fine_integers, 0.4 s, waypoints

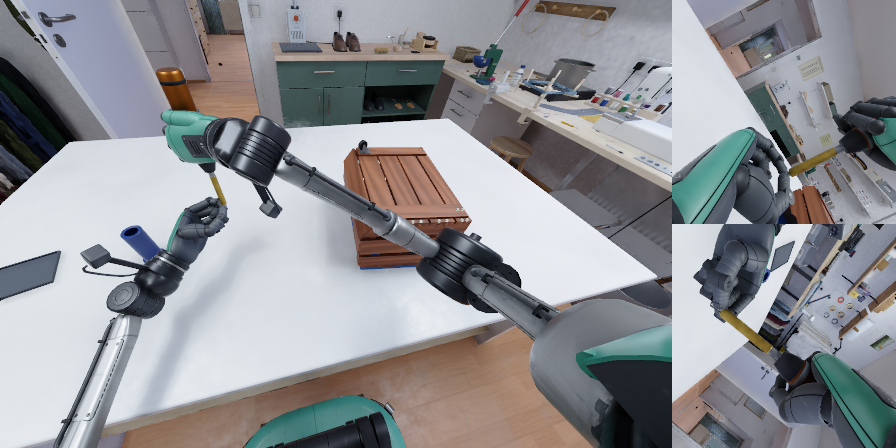R 608 106 1044, 99 0 -13, -2 99 -14, 0, tips 34 64 102, 20 39 66, 5 38 66, -9 34 62, -22 32 59. L 546 103 914, 26 -93 24, -96 -26 4, 0, tips 17 -40 106, 19 -52 108, 7 -45 64, -10 -42 57, -22 -41 52. Base. Head -14 37. Camera 163 -20 1243, 65 -19 -74, -23 -97 4
60840,10579,104397,-1229,16969,-1022,0,3443,6450,10219,2026,3896,6621,532,3768,6642,-936,3396,6188,-2184,3223,5902,54615,10341,91383,12155,-8837,15032,0,1742,-4004,10627,1900,-5198,10818,651,-4460,6371,-1011,-4233,5684,-2169,-4122,5152,0,0,0,-2395,6519

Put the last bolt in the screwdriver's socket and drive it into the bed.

60851,10538,104264,-1267,16914,-1060,0,3412,6489,10218,2087,4656,5662,454,4750,6016,-1040,4386,5473,-2182,4115,4789,54483,10353,92052,12204,-8920,15021,0,2171,-5901,9324,2306,-3598,9712,647,-4461,6343,-1072,-4285,5643,-2169,-4222,5052,-2,-1,-1,-2391,6514
